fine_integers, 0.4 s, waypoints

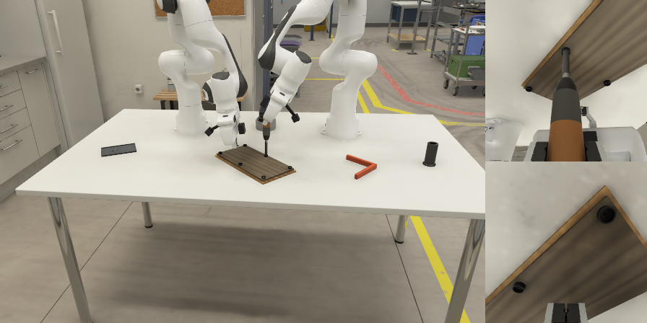R 399 -91 835, -1 15 -99, -100 0 1, 2. L 374 36 932, -4 -48 -88, 100 -9 0, 30. Camera 1842 161 1439, -90 -14 -42, -14 99 -3
39850,-9077,83507,-21470,21502,1708,163,37378,3585,93167,20308,18653,-5201,3015

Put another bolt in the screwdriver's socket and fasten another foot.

39851,-6880,80127,-21403,21480,1739,0,37364,3574,92963,20293,18609,-5178,0
